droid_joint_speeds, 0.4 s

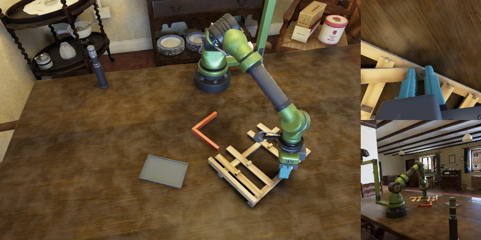R joints 13 52 39 82 -52 58 -49, 522 116 792, 14 8 -99, 92 -37 10, 15. Camera 884 -242 1508, -66 6 -74, 14 99 -4

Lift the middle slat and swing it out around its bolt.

[0.05, 0.00, 0.07, 0.00, -0.06, 0.06, 0.00, 0.83]
